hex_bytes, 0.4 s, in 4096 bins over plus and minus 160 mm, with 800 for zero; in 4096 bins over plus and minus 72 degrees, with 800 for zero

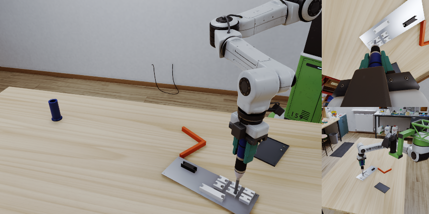R 233 538 606, 0 100 0, -50 0 86, 33. Base. Camera 721, 0 53 85, 100 0 0

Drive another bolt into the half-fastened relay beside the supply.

7FC800855800800800D78800800800
